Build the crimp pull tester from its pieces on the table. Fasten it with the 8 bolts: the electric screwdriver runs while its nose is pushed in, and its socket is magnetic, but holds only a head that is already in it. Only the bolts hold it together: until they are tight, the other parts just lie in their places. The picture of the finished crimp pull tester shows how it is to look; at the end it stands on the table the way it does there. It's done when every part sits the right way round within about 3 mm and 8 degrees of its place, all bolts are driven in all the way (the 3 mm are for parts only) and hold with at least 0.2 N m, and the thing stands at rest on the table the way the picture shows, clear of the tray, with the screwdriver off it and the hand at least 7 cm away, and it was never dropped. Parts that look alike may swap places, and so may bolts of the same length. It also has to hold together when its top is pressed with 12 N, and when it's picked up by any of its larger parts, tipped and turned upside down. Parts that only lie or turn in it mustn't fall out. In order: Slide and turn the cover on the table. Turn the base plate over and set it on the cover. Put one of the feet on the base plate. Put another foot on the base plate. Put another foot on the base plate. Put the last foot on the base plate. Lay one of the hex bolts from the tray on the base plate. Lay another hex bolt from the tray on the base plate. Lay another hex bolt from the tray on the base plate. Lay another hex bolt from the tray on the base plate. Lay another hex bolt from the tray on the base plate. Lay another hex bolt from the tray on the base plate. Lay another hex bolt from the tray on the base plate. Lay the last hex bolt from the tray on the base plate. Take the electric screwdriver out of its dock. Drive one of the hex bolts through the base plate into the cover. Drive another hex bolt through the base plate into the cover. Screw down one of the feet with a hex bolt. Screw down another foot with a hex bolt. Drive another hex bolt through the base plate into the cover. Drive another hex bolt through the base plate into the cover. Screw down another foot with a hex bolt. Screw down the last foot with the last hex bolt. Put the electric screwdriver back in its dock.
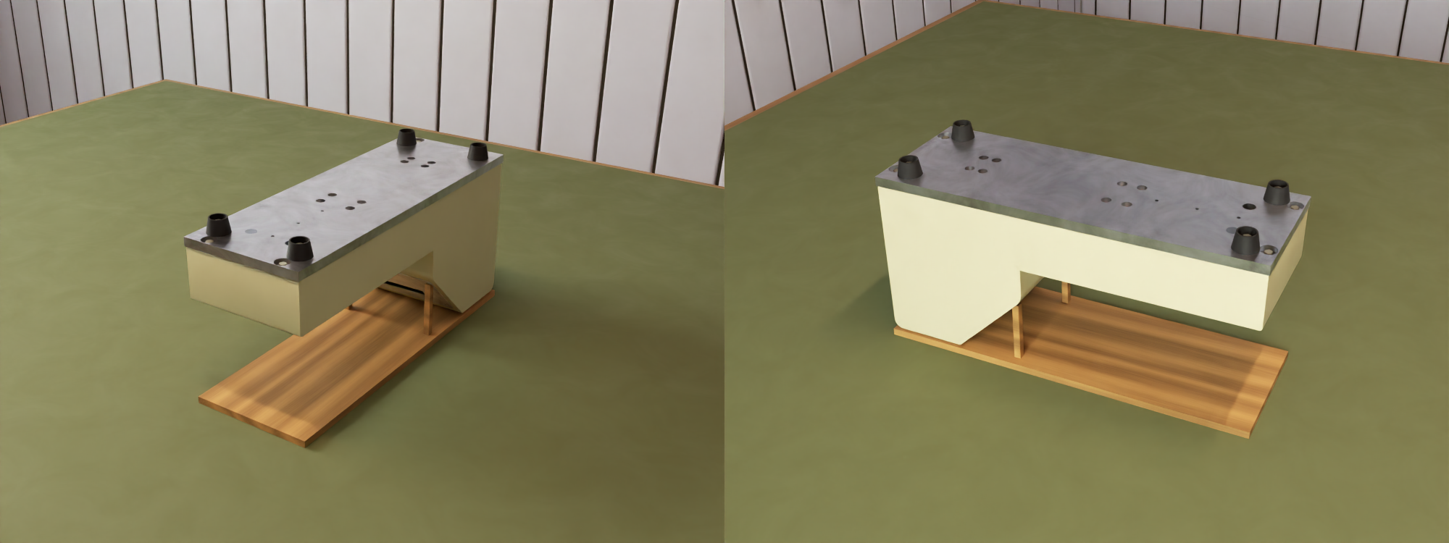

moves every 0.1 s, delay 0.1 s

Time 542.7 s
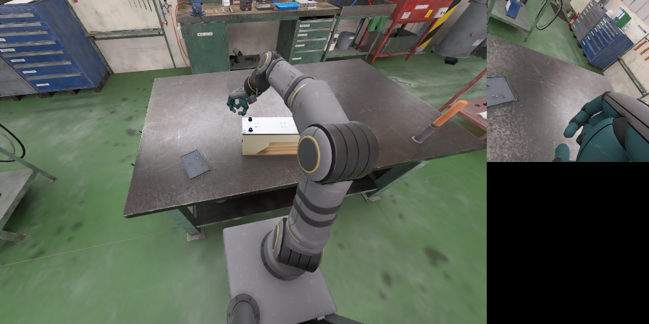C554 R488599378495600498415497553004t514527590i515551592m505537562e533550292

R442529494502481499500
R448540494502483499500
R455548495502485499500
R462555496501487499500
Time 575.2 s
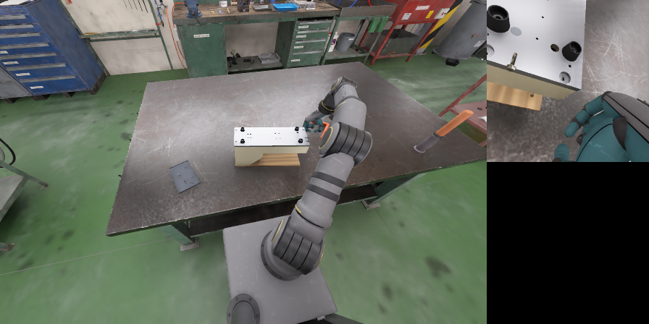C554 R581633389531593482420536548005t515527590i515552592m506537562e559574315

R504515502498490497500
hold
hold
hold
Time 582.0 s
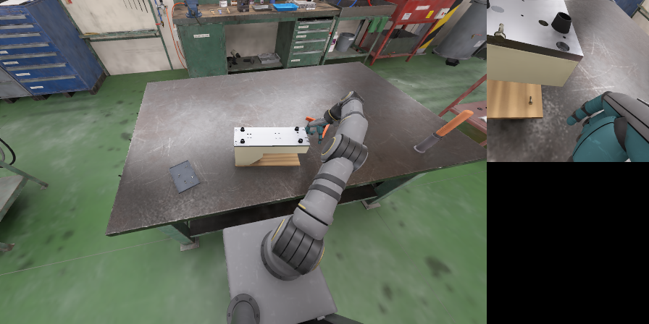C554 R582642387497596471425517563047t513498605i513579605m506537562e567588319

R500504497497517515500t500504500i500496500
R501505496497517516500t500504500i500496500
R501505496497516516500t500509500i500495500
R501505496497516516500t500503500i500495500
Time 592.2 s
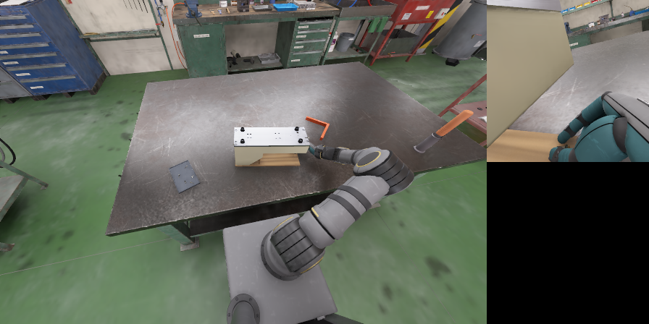C554 R560656381414551500500499600000t513530604i513548605m506537562e581583302

Rt500502499
Rt500501500m500500497
hold
hold
hold
Rt500501500i500499500
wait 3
Rt500501500
hold
Ri500499500
hold
hold
Rt500501500
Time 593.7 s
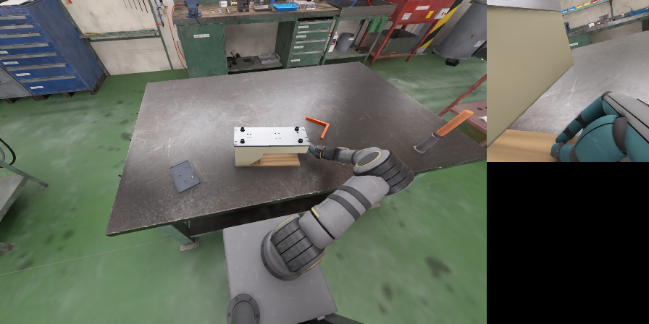C554 R560656381414551500500499600000t513533604i514545605m506537558e581583302

Ri500499500
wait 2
Rt500501500i500498500
Rt500502500
Ri500498499
Rt500503499i500498499
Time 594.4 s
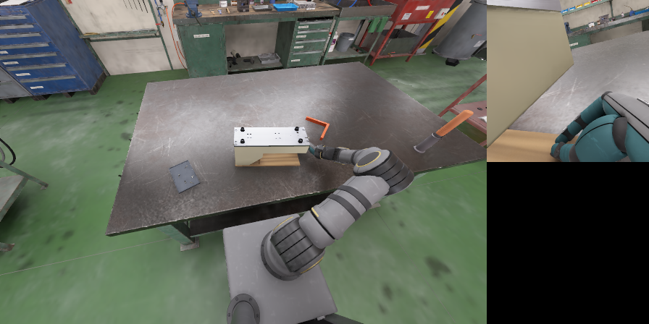C554 R560656381414551500500499600000t513534604i514544605m506537558e581583302

Ri500498499
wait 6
R501500500
R504500500
R506501500
R508501500
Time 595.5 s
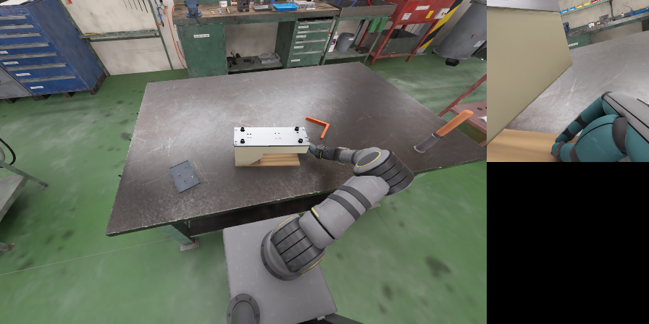C554 R561656381414551500499499600000t513534604i514544605m506537558e581583302

R508501500
R509501501
R509501500
R509501500
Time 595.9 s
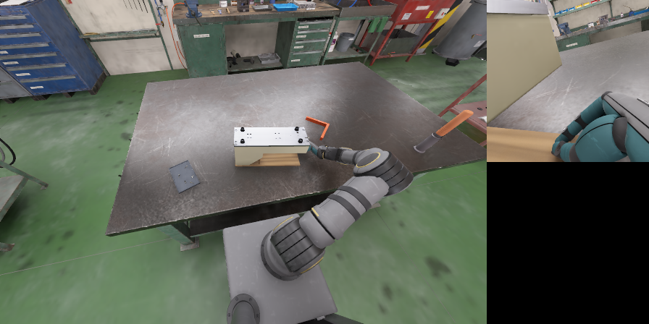C554 R564657381414551500499499600000t513535603i514543604m506537558e582585302

R508501500
R507501500
R505500501
R505500501
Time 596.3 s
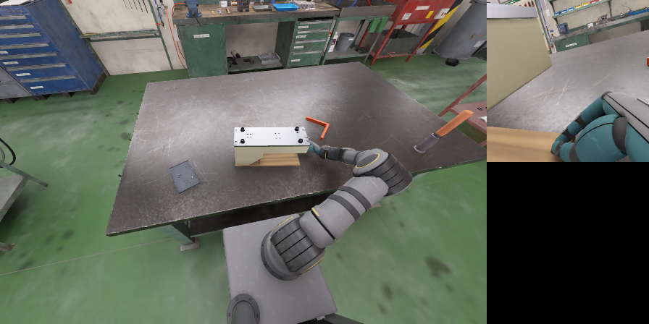C554 R567657381414550500500499600000t514535603i514543604m506537558e582586302

R504500501
R504500500
R505500500
R505500500
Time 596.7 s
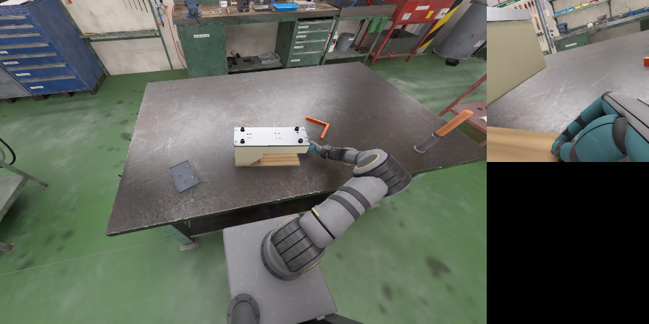C554 R568657381414550500499499600000t514535603i514543604m506537558e583586302

R505500501
R504501501
R504501500
R504500500
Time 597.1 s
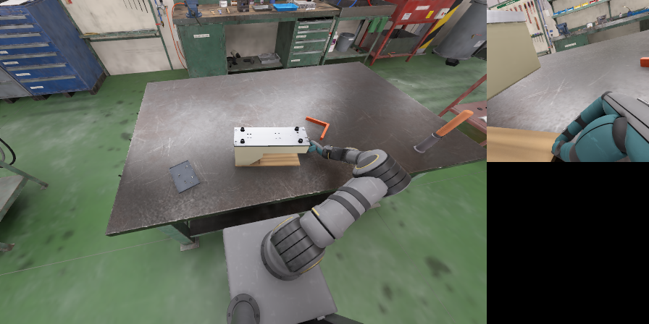C554 R570657381414550500500499600000t513535603i514543604m506537558e583587302

R505500500
R505500500
R505501500
R504501500
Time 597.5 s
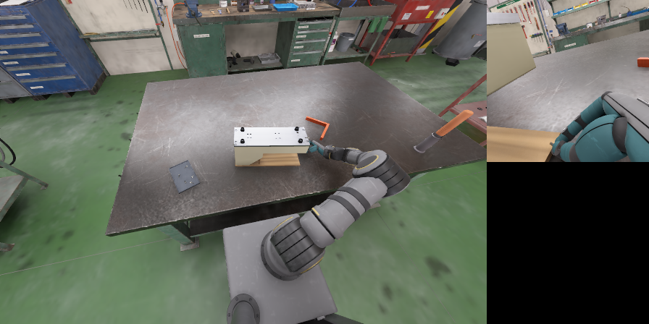C554 R571657381414550500500499600000t513535603i514543604m506537558e583588302

R504501501
R504500501
R506500501
R508500500
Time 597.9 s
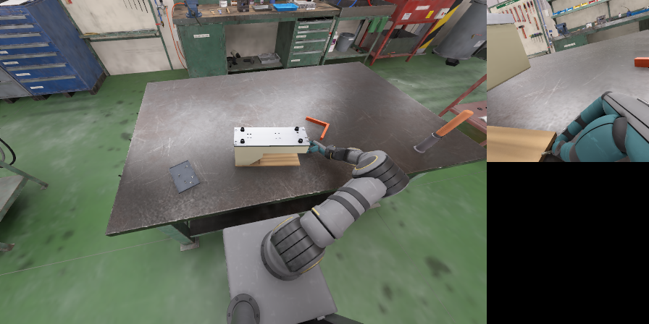C554 R573657381414551500500499600000t513535603i514543604m506537558e584589303

R511501500
R512501500
R513501500
R513501500
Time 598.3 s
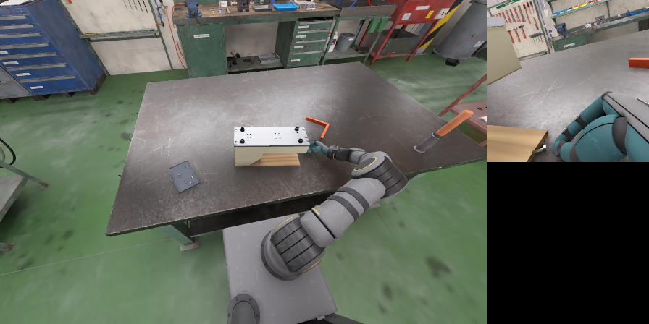C554 R577658381414550500499499600000t513535603i514543604m506537558e584591303

R513501501
R513501501
R513500500
R513500500
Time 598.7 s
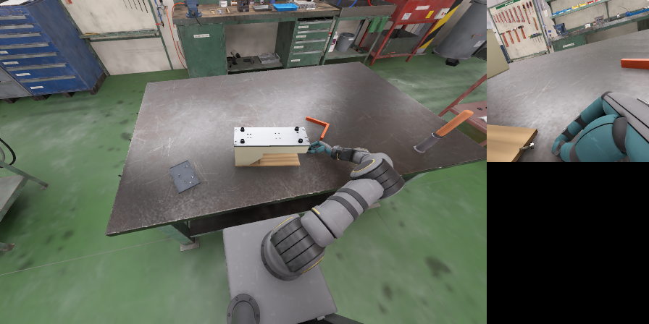C554 R580658381414551500499499600000t513535603i514543604m506537558e585593303

R513500500
R512501501
R512501501
R513501501
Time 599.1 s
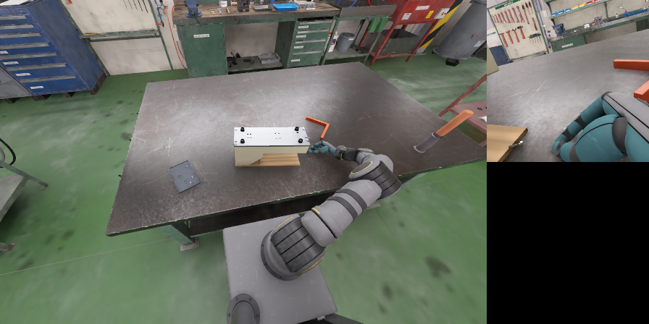C554 R585658381414550500500499600000t514535603i514543604m506537558e586596304

R513501500
R513501500t499501500
R513501500
R513500501
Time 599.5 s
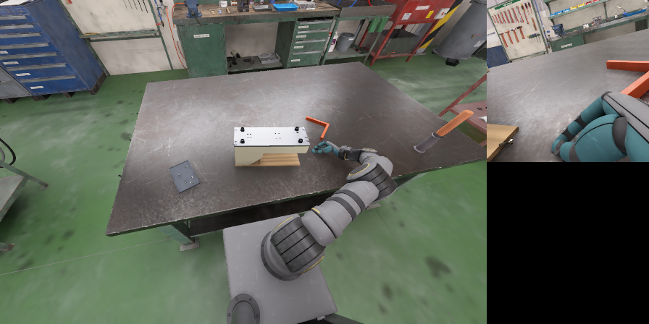C554 R590658382414550500499499600000t514536603i514543604m506537558e586601305

R512500501
hold
hold
hold
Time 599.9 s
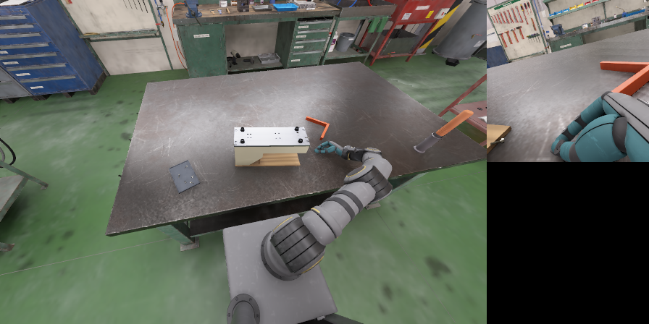C554 R593658382414550500500499600000t514536604i514543604m506537558e586604305

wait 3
Rt499499500i500500501
Rt498496501i499503501m500499503
Rt498494501i499506501m499500504
Rt498494501i499507501m499500504
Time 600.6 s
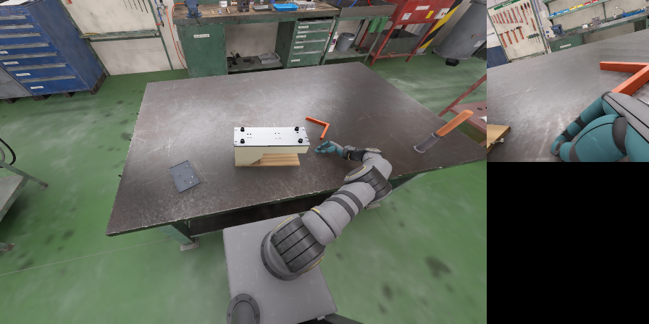C554 R593658382414550500500499600000t514535604i514543605m506536559e586604305

Rt498494501i499507501
Rt498494500i499506500
Rt498495500i499506500
Rt497494500i499506500
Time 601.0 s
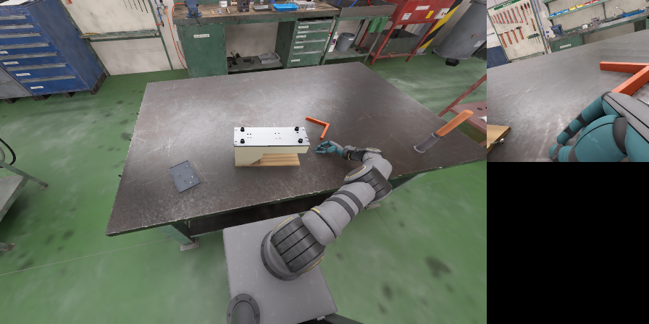C554 R593658382414550500500499600001t514530604i513549605m505537562e586604305

Rt497492501i499508501
Rt497492501i499508501
Rt497492501
hold
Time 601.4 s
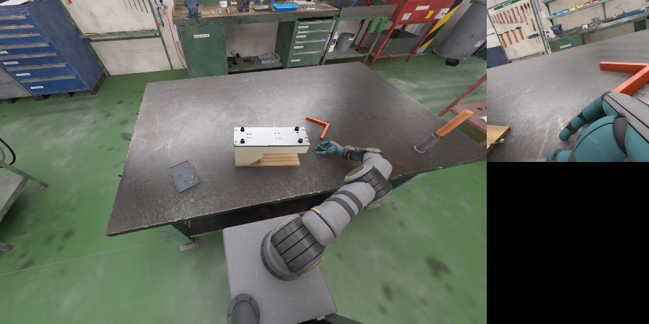C554 R593658382414550500500499600009t513525604i513555605m505537562e586604305

Rt499501500i500499500
Rt500509498i501492498m500500499
Rt501517495i502484495m500500497
Rt501522492i503480492
R500499500t498495502i499505502m501500500
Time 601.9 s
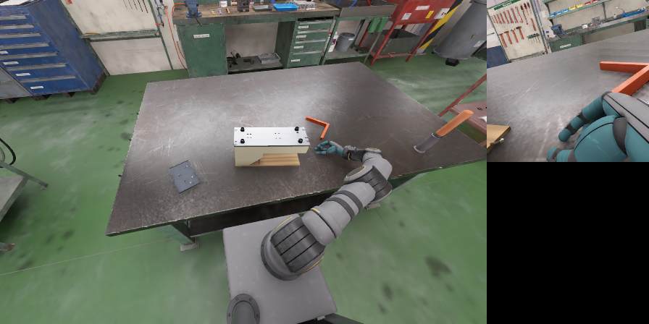C554 R593658382414550500500499600000t514530603i514549604m505537561e586604305

R500493499i498509503m500500503
R501487499t499490503
R503482500t499494501
R506481500t500498500
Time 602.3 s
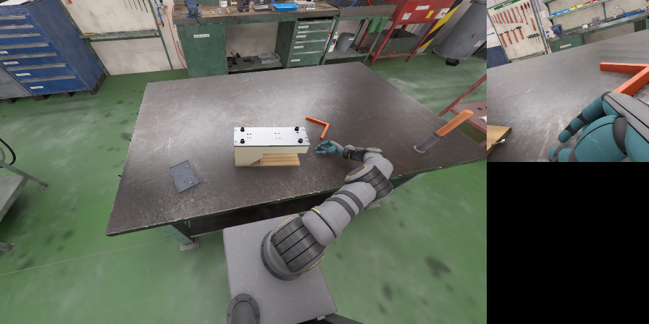C554 R593657381414551500500499600004t513527605i513552605m505537562e586602305

R508482501
R507485500
R504491500
R502495500
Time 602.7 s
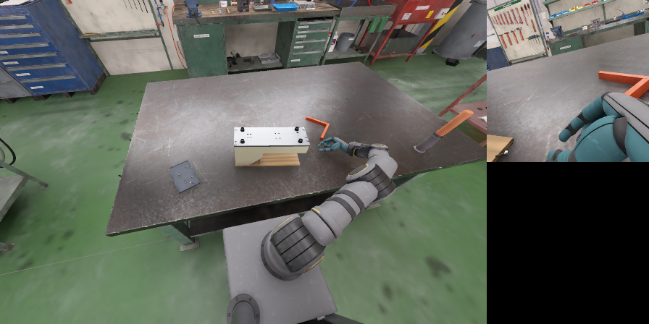C554 R595651381414551500500499600007t513526605i513552605m505537563e586601304

hold
hold
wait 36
R499500500t500499500i500502500
R493501500
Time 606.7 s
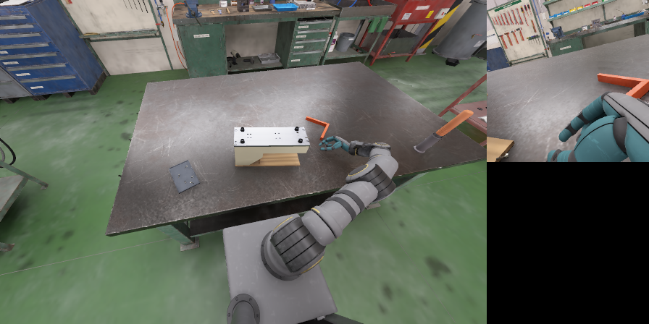C554 R596650381414551500500499600007t513526605i513552605m505537563e586601305

R484502500t500498500
R476503500
R470503499t500498500i500502500
R469504499
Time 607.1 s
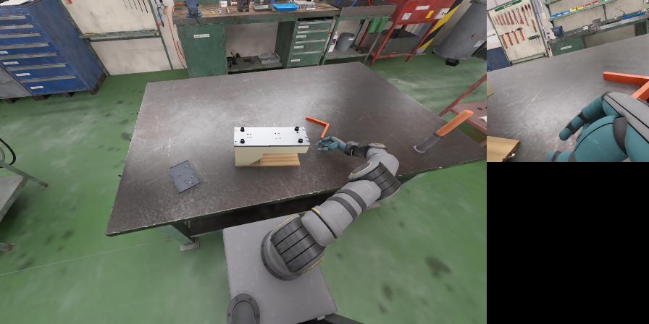C554 R591651381414550500500499600009t513524605i513554605m505537563e586597304

R468504499t500498500i500502500
R468504499
R468504499t500498500i499502500
R470505499
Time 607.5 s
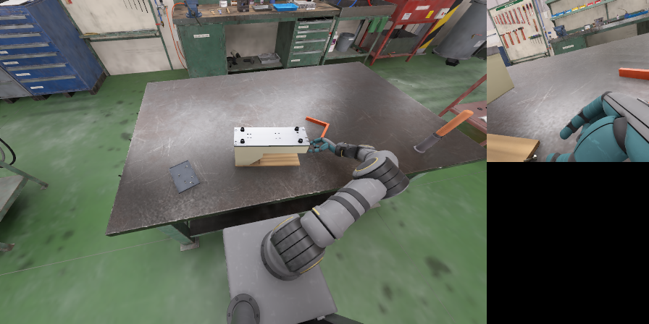C554 R580652381414550500500499600012t512522605i513556605m505537563e584590302

R473507499
R480509499i500501500
R486512500
R493510500
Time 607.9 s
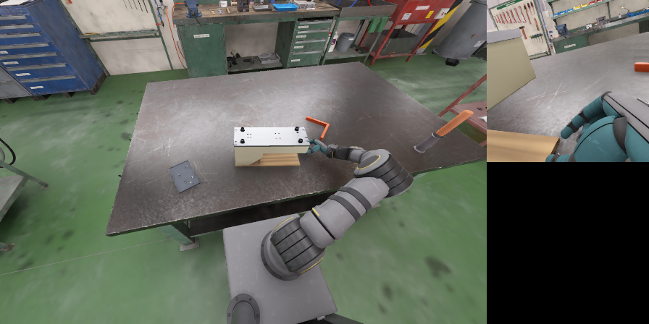C554 R572655381414551500500499600014t512521605i513557605m505537563e583586301

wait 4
R500500500
hold
R500501500
R500502499
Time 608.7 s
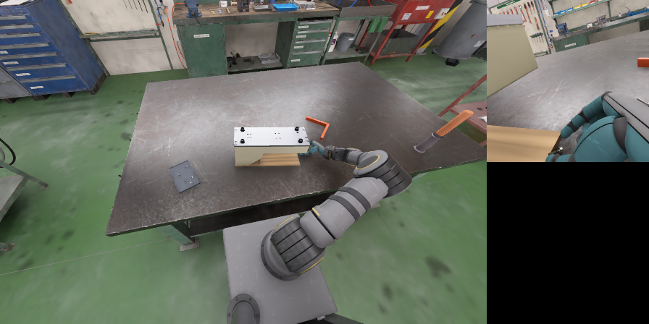C554 R571657381414551500500499600014t512521605i513557605m505537563e583587302

R500502498
R499503498
R499502498
R499503499
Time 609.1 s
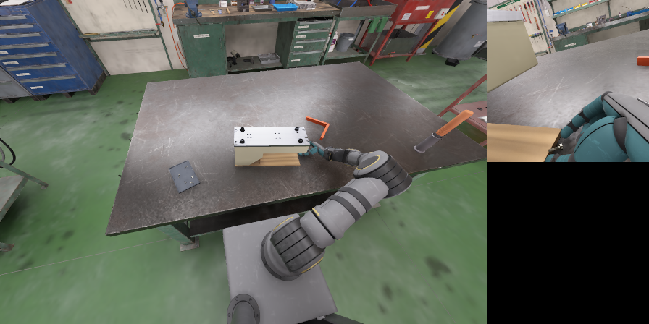C554 R571658380414550500500499600014t512521605i513557605m505537563e584587302

hold
R500503500
R500499500
hold
R499499500
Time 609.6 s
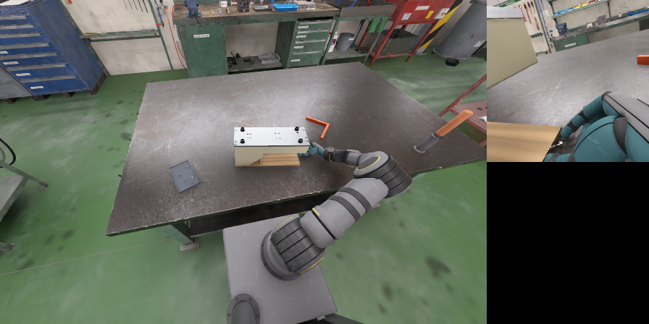C554 R571658380414550500500499600013t514521604i513557605m505537563e584588302

hold
hold
hold
hold
R500499500
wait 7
R499499500
hold
R498499500
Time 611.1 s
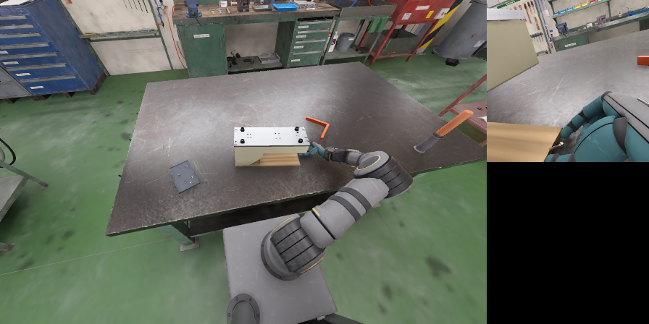C554 R571658380414551500500499600014t513521605i513557605m505537563e584587301

hold
R498500500
R498500500
R498500501
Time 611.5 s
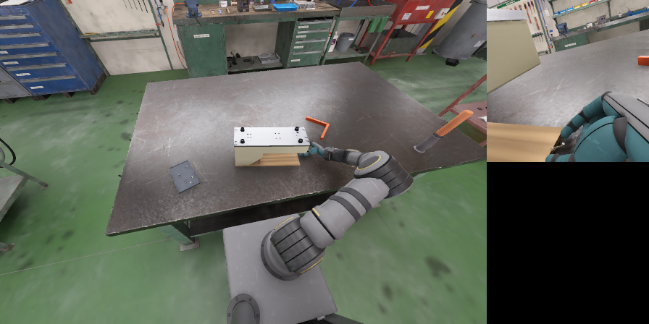C554 R570658380414551500500499600014t513521605i513557605m505537563e583587301

R498500501
R498499501
R498500500
R500500500
hold
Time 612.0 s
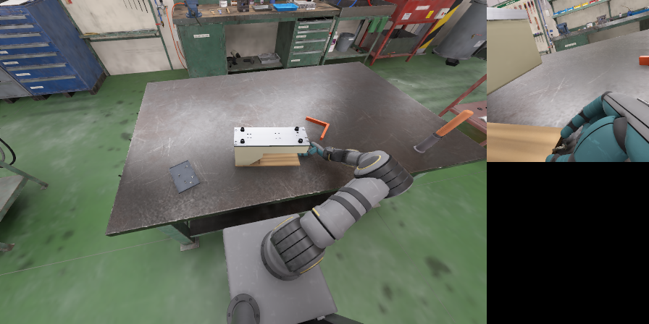C554 R570658380414551500500499600014t512521604i513557605m505537563e583587301

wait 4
Rt500503500i500499500
hold
Rt500505499i500497500m500499498
Rm500500497
Rt500503499i500497499m500500497
Rt500502500m500500497
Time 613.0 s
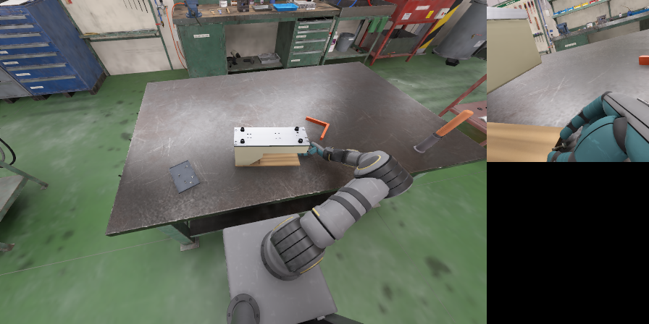C554 R570658380414551500500499600008t513526604i513555605m505537561e583587301

Ri500498500m500500497
hold
Rt500501500
Rt500502500i500498500
Rt500503500
R499500500
Ri500498500
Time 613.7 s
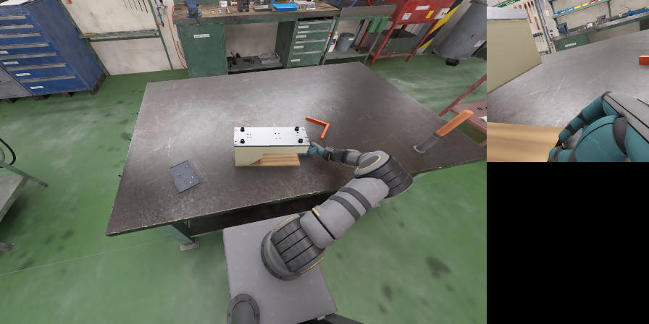C554 R570658380414551500500499600003t513528604i513552605m505537557e583587301

Rt500502500
Ri500498500
Rt500502499i500497499
Rt500502499
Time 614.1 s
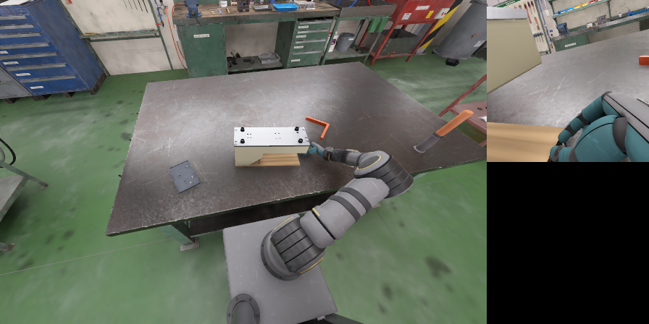C554 R570658380414551500500499600001t513531604i513551605m505537557e583587301

hold
R500500500t500501500
hold
hold
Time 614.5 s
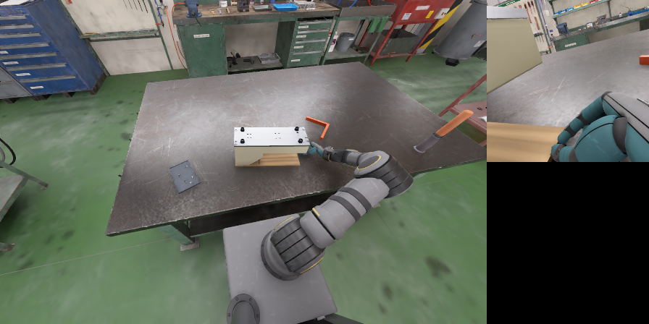C554 R570658380414551500500499600000t513532603i513548604m505537557e583587301

hold
hold
hold
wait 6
R502500500
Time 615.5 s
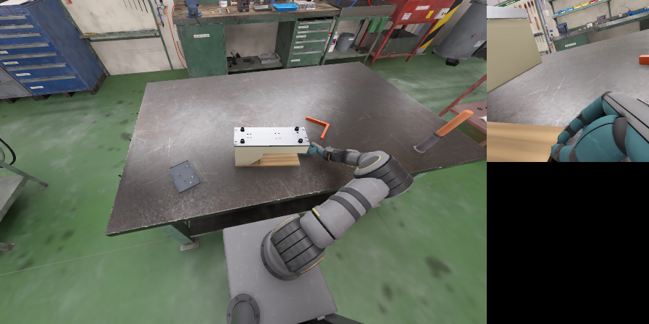C554 R570658379414551500500499600000t513533603i513548604m505537557e583587301

R503500500
R505500500
R506500500
R507500500
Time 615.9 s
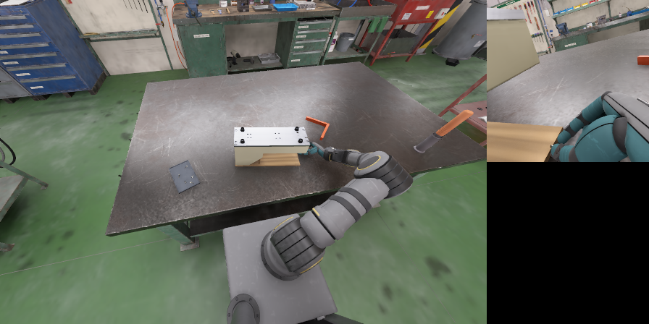C554 R571658379414550500500499600000t513533603i513548604m505537557e584587301

R508500500
R509500501
R511501501
R512501501
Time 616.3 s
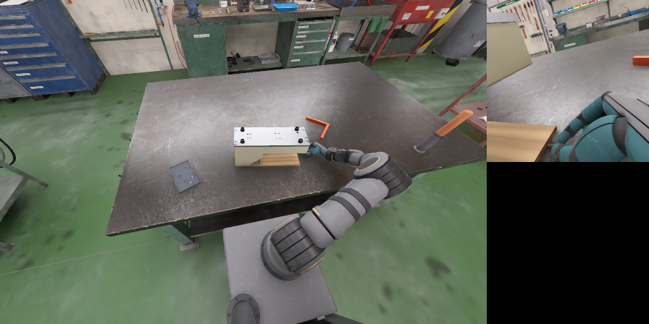C554 R574658379414551500500499600000t513533603i513548604m505537557e584588301

R513501500
R513500500
R498500500
hold
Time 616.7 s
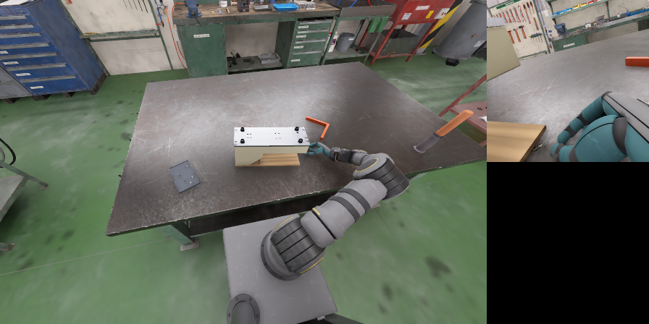C554 R578658379414550500500499600000t513533603i513548604m505537557e585591302

hold
hold
hold
R500499501
R506499501
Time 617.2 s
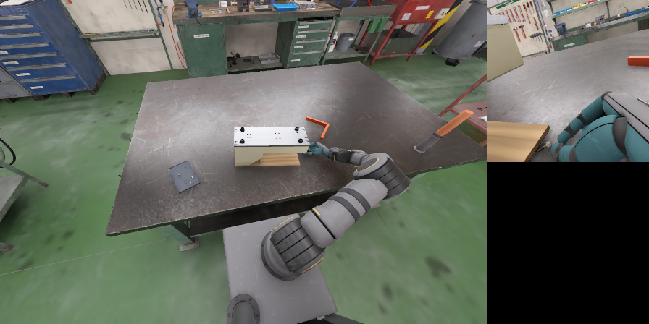C554 R576658380414551500500499600000t514533603i513548604m505537557e584590302

R513499501
R517499500
R517500500
R515500500
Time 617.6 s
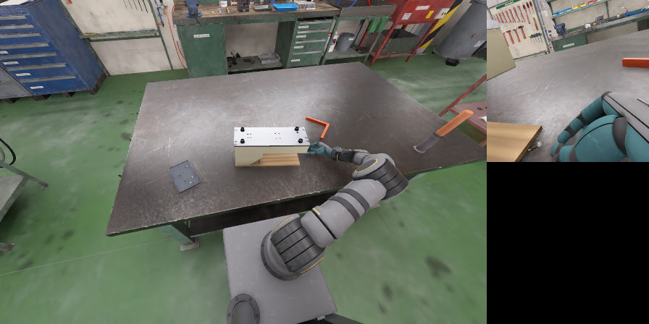C554 R580658380414550500499499600000t513533603i513548604m505537557e585592302

R513500500
R513500500
R513500501
R513501501
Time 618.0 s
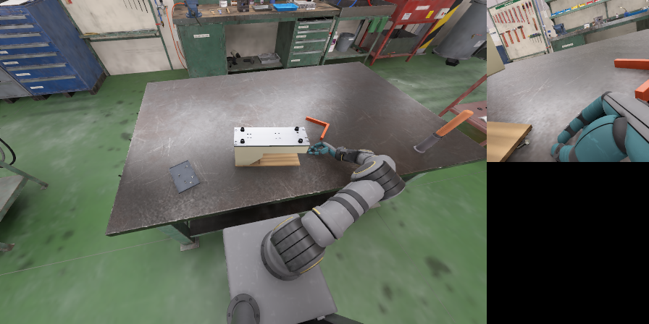C554 R584658380414551500500499600000t513533603i513548604m505537557e586594302

R513501501
R513501500
R513501500
R513501500
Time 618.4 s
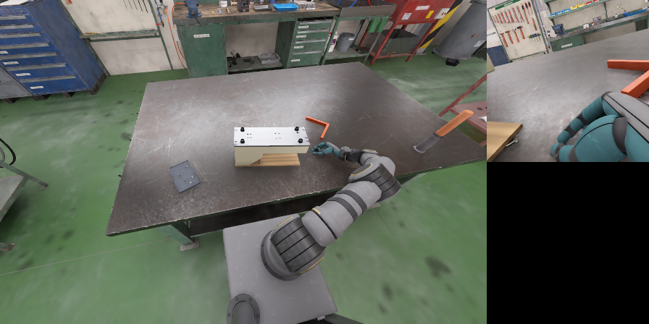C554 R589658380414550500499499600000t514533603i513548604m505537557e586598303

R512501500
R509501500
hold
hold
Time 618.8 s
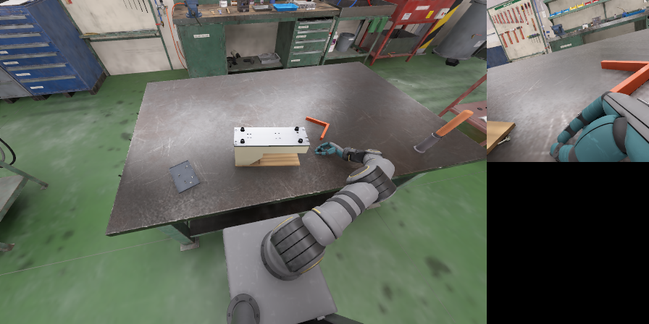C554 R593658380414550500499499600000t514533603i514548604m505537557e587602304

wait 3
Rt499504499i500496499
Rt500509497i502491497m500500499
Rt499507498i501493498
Rt499499500i500500501m500500502
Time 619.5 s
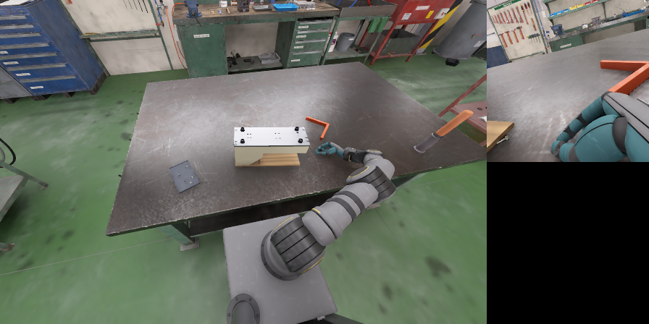C554 R593658380414550500500499600000t515536603i514545603m505537556e587602304

Rt498492502i499506502m500499503
Rt498490502i499508502m500499504
Rt498490501i499509501m500499503
Rt497491501i498508501m500500502
Rt497493501i498507501m500500502
